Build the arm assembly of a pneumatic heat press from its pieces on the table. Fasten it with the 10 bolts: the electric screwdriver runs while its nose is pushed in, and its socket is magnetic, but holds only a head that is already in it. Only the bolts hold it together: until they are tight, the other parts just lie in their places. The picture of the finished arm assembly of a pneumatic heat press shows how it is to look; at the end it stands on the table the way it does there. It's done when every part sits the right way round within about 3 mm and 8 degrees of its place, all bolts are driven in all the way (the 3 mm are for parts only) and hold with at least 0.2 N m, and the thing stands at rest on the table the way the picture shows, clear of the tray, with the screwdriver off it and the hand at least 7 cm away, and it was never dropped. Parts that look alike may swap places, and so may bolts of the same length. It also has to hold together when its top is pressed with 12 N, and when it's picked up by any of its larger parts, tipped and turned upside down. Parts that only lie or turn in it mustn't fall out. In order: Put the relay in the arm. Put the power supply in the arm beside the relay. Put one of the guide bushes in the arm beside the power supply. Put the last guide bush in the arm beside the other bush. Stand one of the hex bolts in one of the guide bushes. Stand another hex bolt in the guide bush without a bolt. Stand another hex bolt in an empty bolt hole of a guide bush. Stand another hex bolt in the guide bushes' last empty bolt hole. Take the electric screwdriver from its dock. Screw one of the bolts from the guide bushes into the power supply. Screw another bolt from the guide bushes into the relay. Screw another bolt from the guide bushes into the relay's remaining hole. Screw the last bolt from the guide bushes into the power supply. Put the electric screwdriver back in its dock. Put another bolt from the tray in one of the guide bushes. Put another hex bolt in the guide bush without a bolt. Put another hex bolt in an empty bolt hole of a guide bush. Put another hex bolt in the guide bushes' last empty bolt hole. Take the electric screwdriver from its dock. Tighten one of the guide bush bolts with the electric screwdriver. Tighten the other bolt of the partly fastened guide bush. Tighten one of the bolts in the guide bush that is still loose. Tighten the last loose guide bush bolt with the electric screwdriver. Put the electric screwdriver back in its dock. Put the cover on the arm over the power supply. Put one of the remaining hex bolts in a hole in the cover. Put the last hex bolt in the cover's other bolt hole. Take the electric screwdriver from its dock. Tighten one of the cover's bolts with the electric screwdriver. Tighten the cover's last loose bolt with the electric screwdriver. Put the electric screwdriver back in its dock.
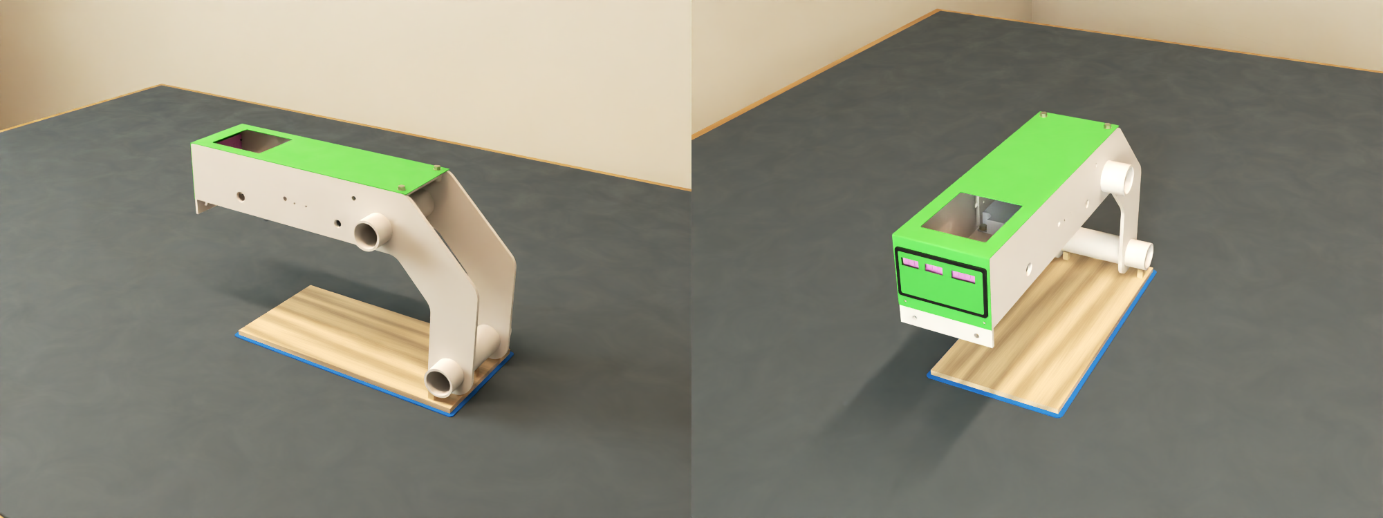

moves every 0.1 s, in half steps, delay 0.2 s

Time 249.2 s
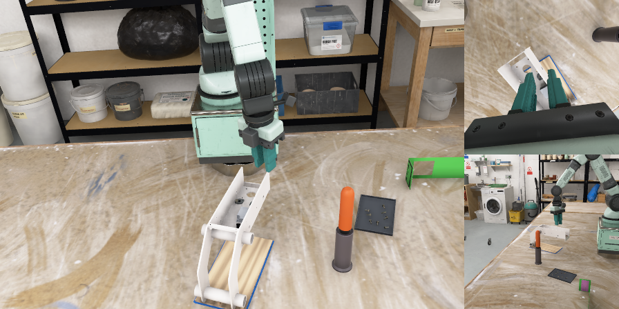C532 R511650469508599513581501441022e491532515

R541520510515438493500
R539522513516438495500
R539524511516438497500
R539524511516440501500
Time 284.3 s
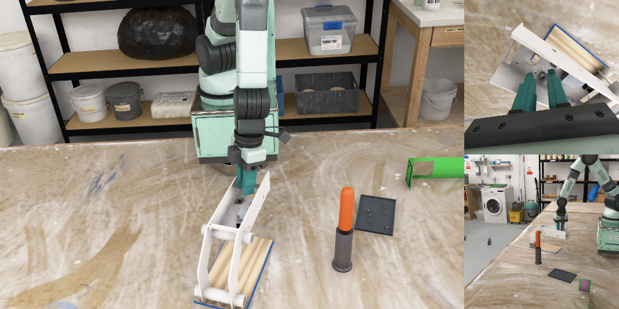C532 R496666469488599495542500409022e506537512

hold
hold
hold
hold
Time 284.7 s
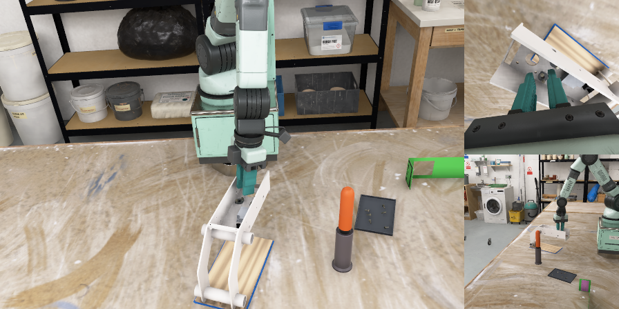C532 R496666469488599495542500409022e506537512

hold
hold
hold
hold
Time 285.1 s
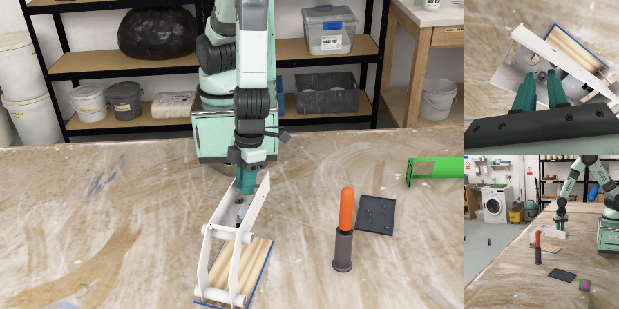C532 R496666469488599495542500409022e506537512

hold
hold
hold
hold
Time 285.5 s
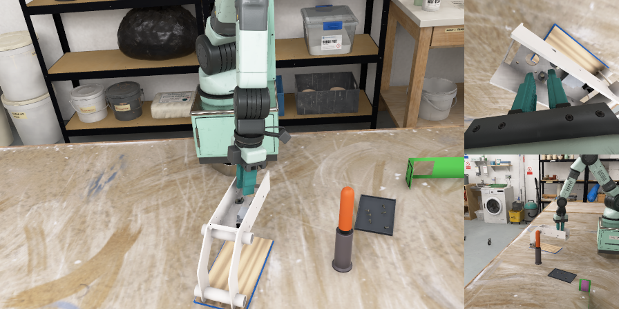C532 R496666469488599495542500409022e506537512

hold
hold
hold
hold
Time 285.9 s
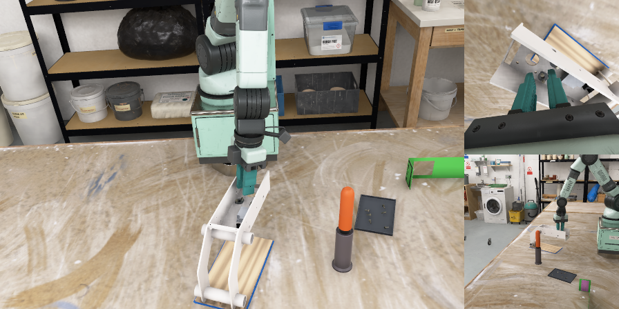C532 R496666469488599495542500409022e506537512

hold
hold
hold
hold
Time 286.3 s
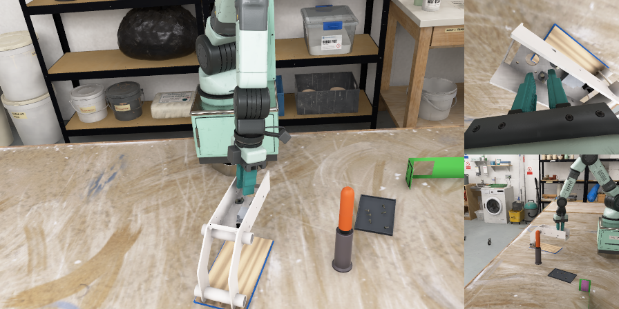C532 R496666469488599495542500409022e506537512

hold
hold
hold
hold
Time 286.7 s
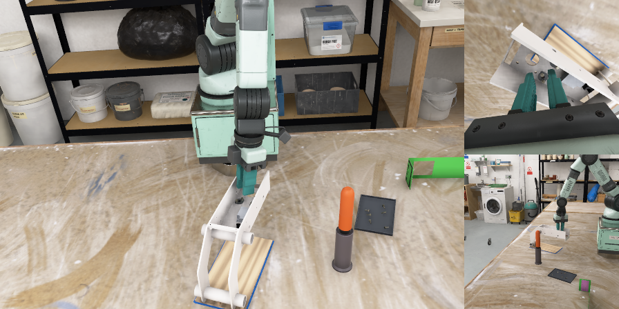C532 R496666469488599495542500409022e506537512

hold
hold
hold
hold
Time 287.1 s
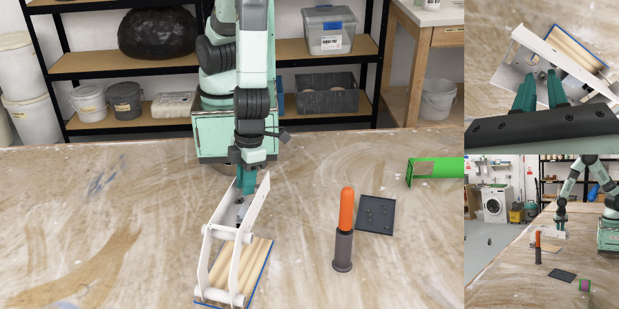C532 R496666469488599495542500409022e506537512

hold
hold
hold
hold
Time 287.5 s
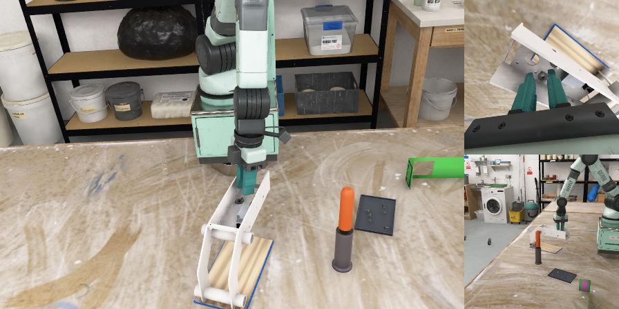C532 R496666469488599495542500409022e506537512

hold
hold
hold
hold
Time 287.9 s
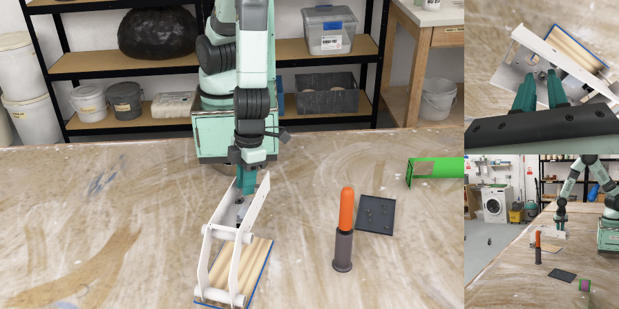C532 R496666469488599495542500409022e506537512

hold
hold
hold
hold
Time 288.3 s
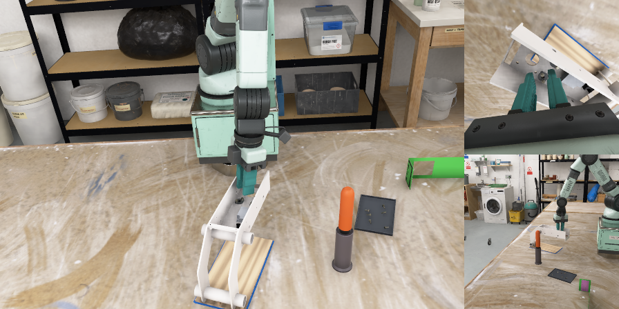C532 R496666469488599495542500409022e506537512

hold
hold
hold
hold
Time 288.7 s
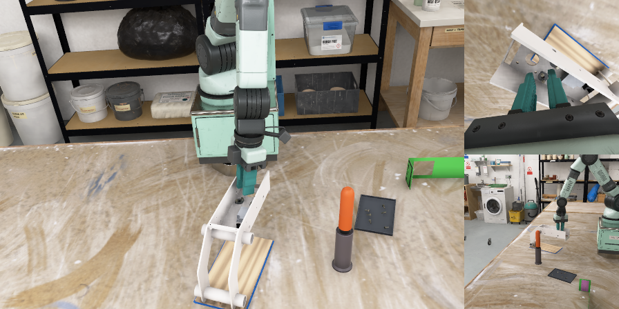C532 R496666469488599495542500409022e506537512

hold
hold
R500494500
R500474500
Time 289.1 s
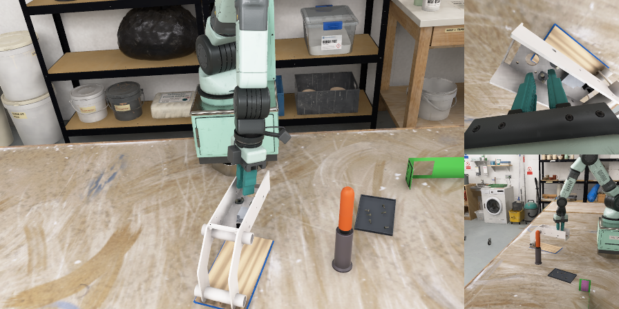C532 R496666469488599495542500409022e506537512

R506454497500500500505
R529446485500498498500
R556450471502498496511
R577460459502496496500
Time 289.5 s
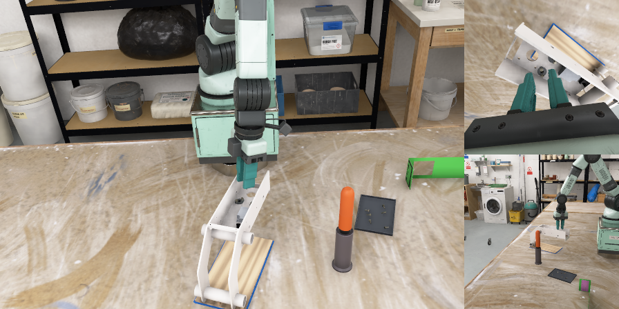C532 R498658468489599495542500409027e505533518

R588468454502496496507
R592474454503496494500
R592476454503498494507
R590476454503496494500
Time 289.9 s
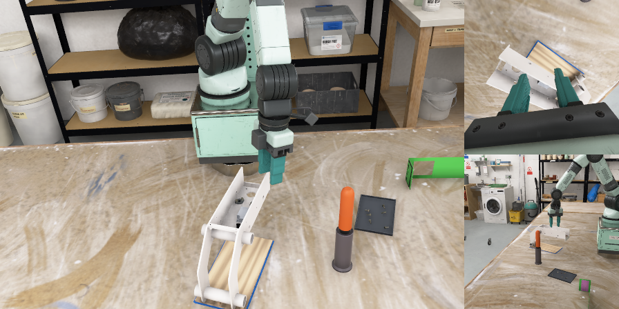C532 R516650459492600496545500411042e510534518

R590476454501496494507
R590474454501496494500
R591474456503496494507
R587476456
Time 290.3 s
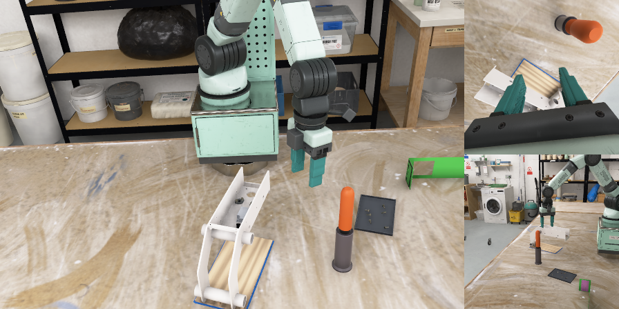C532 R535645449496600498547500412056e517539514

R579480461502498496500
R552500473502498496500
R527518486
R511524493
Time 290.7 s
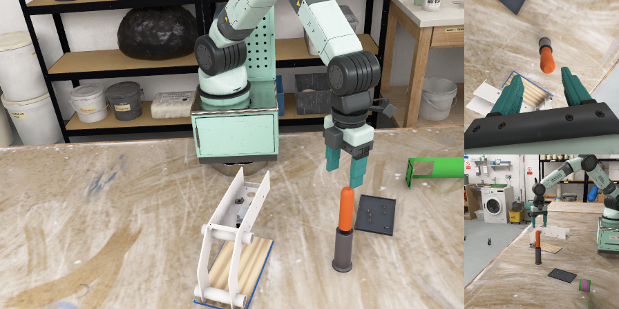C532 R551641441499600500549501413063e523547508

R504516498498500498504
R500510500
R500506500500500500497
hold
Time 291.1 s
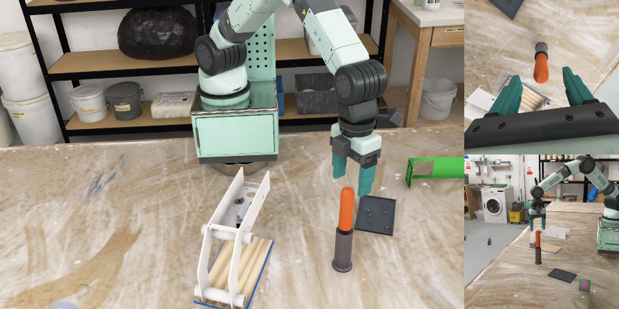C532 R553645440500600500549500413067e524549507

hold
hold
hold
hold
hold
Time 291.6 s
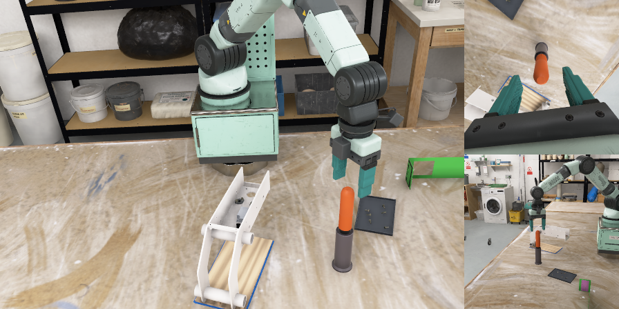C532 R553646440500600500549500413066e524549506

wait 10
R500500500500500500492
R496512500
R494532501500500500487
R492550499
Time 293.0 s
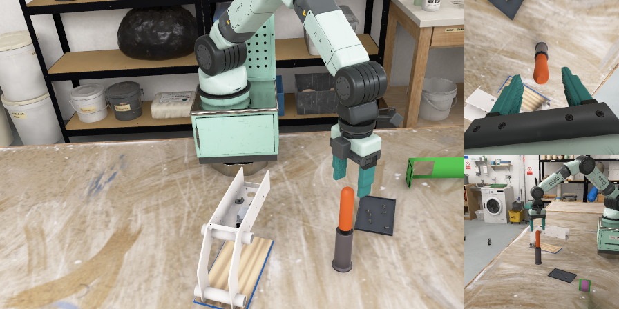C532 R553646440500600500549500413056e524549506

R492560499500500500496
R494558499
R498546500
R500532500
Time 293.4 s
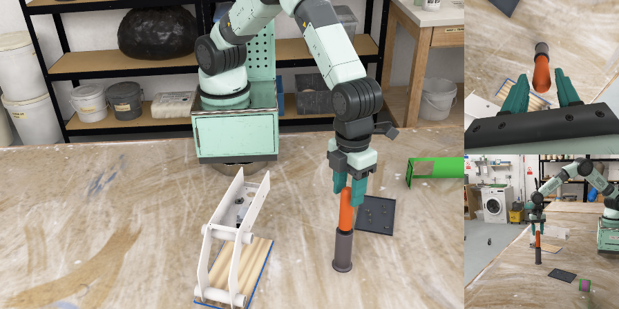C532 R551657440500600500549501413044e525554503

R500520500
R500512500
R500508500500500500503
hold
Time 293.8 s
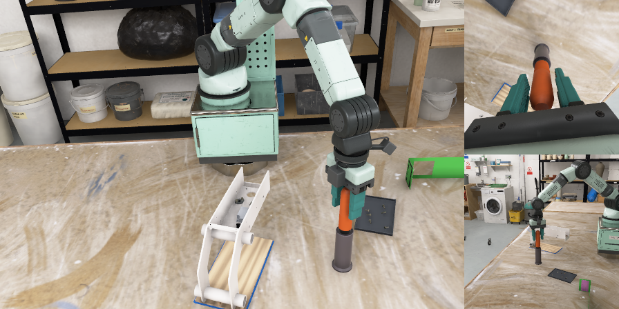C532 R551663440500600500549500413044e526556501

R500500500500500500495
hold
hold
hold
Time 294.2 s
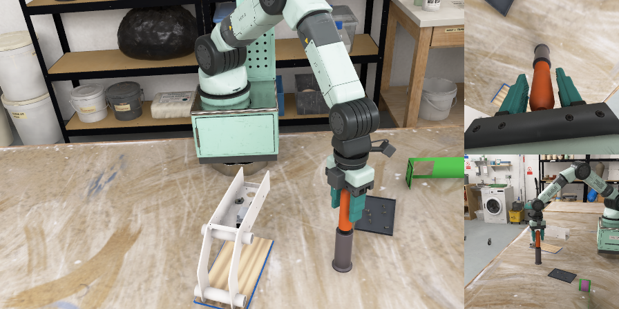C532 R551664440500600500549500413042e526557501

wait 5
R500500500500500500460
R500500500500500500460
R500500500500500500460
R500500500500500500461
hold
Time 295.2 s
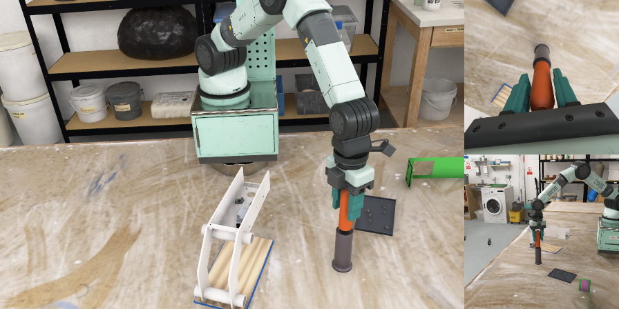C532 R551664440500600500549500413029e526557501

hold
R500498500
R500490500
R500480500
R500474500
R500474500
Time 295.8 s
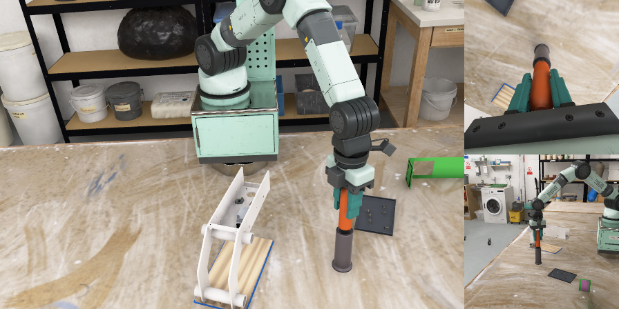C532 R551662440500600500549500413029e526556501

R500484500
hold
hold
hold
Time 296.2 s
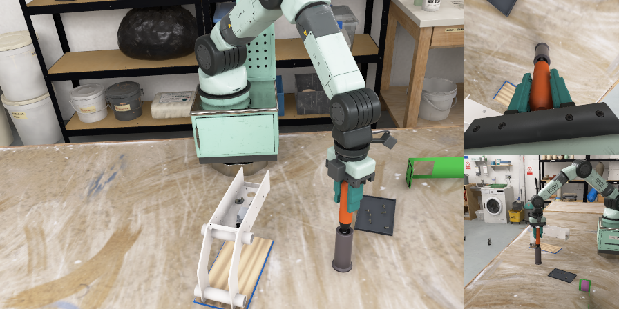C532 R551659440500600500549500413029e525554503

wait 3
R500484500
R500460500
R502434498
R502412498
R496400502500496500500
R487400507500490500500
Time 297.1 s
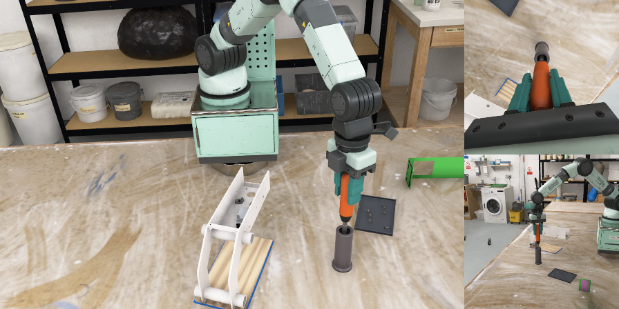C532 R551649440500600500549500413029e523549506

R465416517500474500500
R438440529500456500500
R421456539500446500500
R415458544500442500500
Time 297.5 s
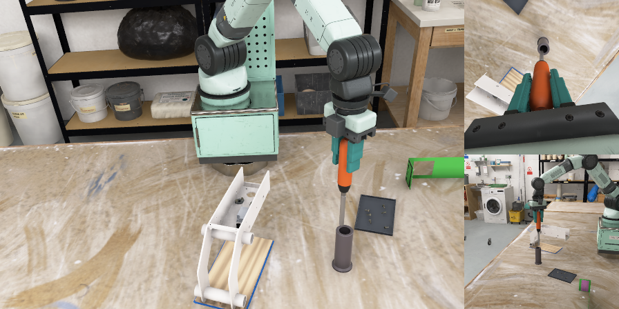C532 R546630443500600500560500420029e515539513

R416458546502442500500
R415458544502442500500
R417458543500442500500
R417458541500442500500
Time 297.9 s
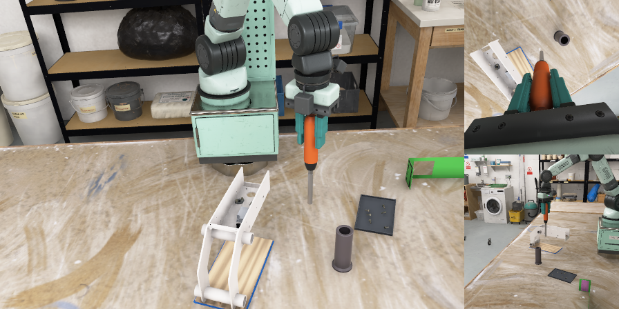C532 R528621452500600500588500452029e502529524

R417464539500440502500
R419472539500440502500
R433492534500442500500
R446516527502442500500
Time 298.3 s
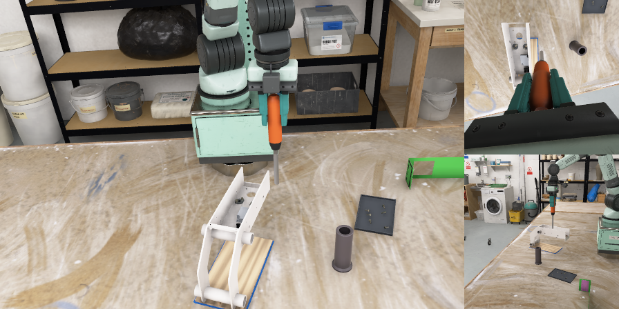C532 R510613461500600500600500495029e492522536

R467540517502456502500
R492556505500480502500
R506558499
R510550497
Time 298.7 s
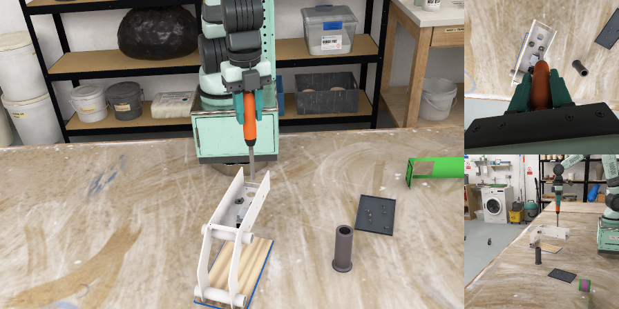C532 R501618466500600500596500530029e490522536

R508534497
R506522497
R502512498
R502506498
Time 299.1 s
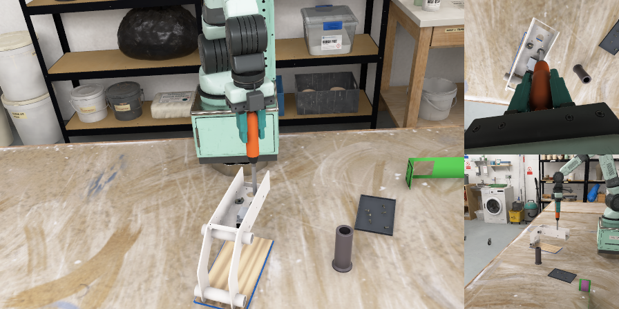C532 R502628465500600500595500530029e491524531

hold
hold
hold
hold
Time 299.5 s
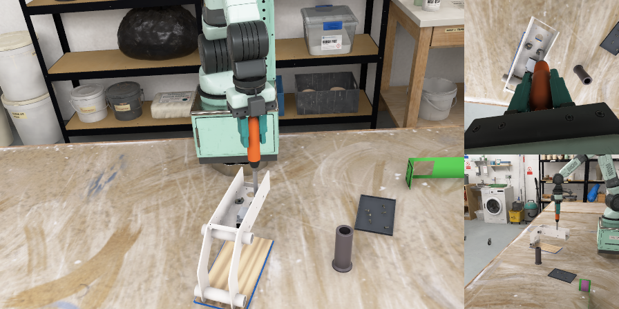C532 R502630465500600500595500530029e491524531

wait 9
R502500500
hold
R502502500
R500504500
R500504500
R500504500
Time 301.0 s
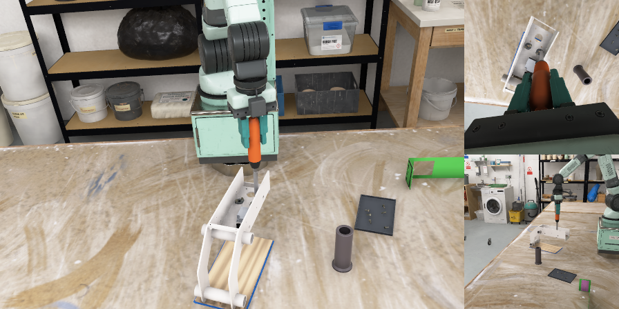C532 R503631465500600500595500530029e491524530

R500504500
R500504500
R500504500
R500504500
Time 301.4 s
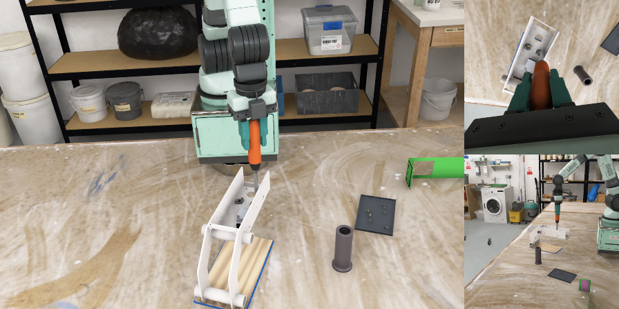C532 R503632465500600500595500530029e491524530

R500498500
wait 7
R504500500
R504502500
R500502502
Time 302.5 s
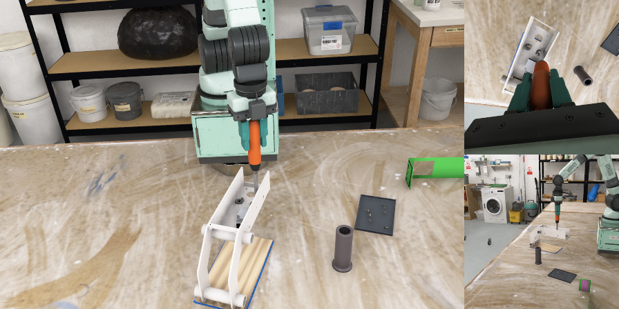C532 R503632465500600500595500530029e492525529

hold
R496502502
R496500500
R496500498
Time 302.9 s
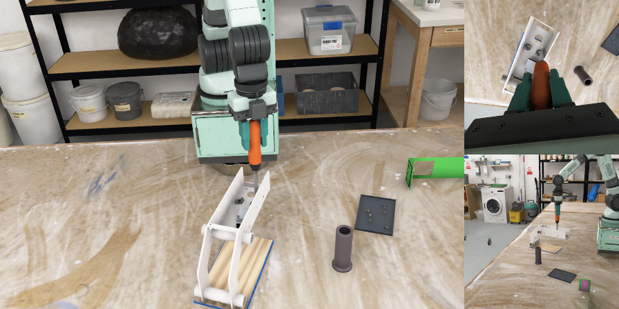C532 R503632465499600500595501530029e491524530

R498502496
R500500496
R502500496
R504500498
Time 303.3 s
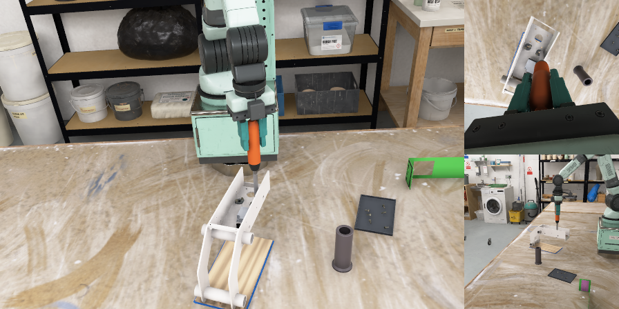C532 R502632465500600501595500530029e491525529

R504500500
R504500502
hold
R500500500
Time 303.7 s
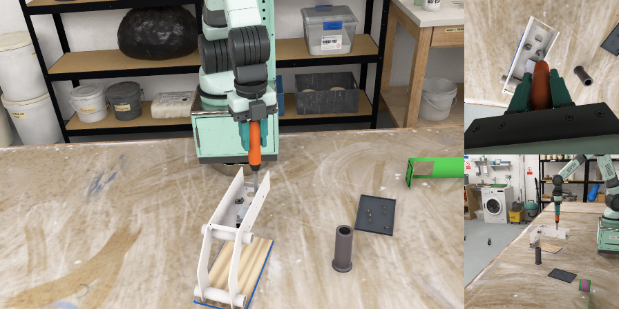C532 R503632465499600501595501530029e492525529

R498500500500478498500
R498502500500442498500
R500500500500414498500
R500500500500408498500
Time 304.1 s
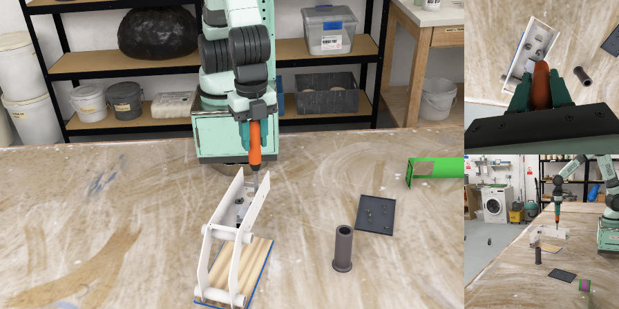C532 R503632465499600500591500541029e491525529

R500500500500406500500
R500500500500408500500
R500502500500406498500
R500502500500430498500
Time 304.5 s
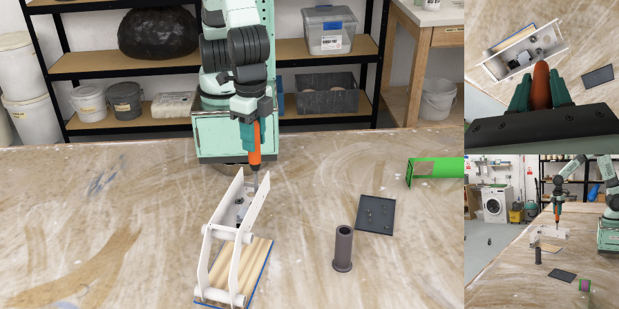C532 R503632465500600500545500590029e488525529

R500502500500466500500
hold
R500502500
hold
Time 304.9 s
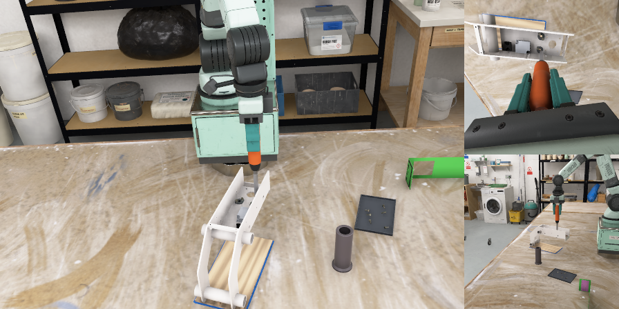C532 R503632465500600500505500600029e487525528

R500498500e492500499
R500488500
R500476500
R502464500
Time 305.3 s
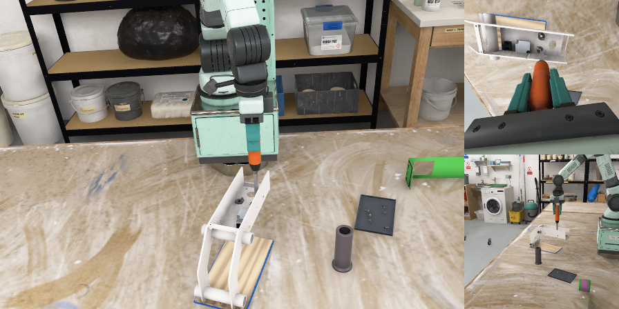C532 R503631465500600500505500600029e486525529

R500462500
R500476500
R500492500
hold
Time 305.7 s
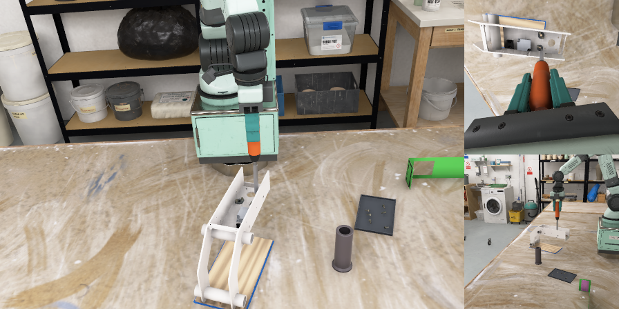C532 R503625465500600500505500600029e486523532

hold
hold
hold
hold
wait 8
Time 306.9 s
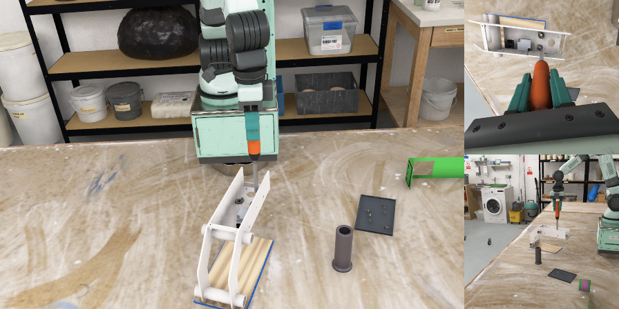C532 R503625465500600500506500600029e486523532

hold
hold
hold
hold
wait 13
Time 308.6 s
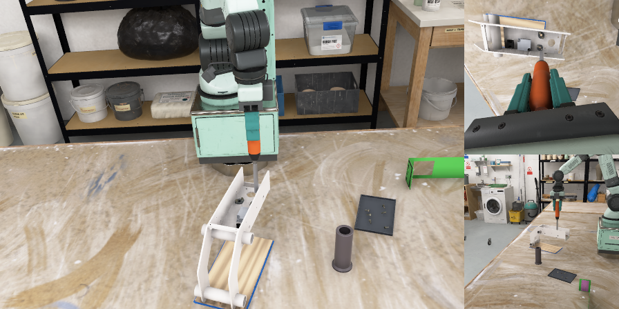C532 R503625465500600500506500600029e486523532

hold
hold
hold
hold
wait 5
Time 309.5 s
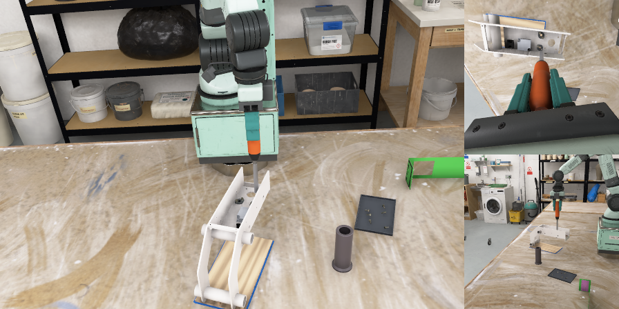C532 R503625465500600500506500600029e486523532

hold
hold
hold
hold
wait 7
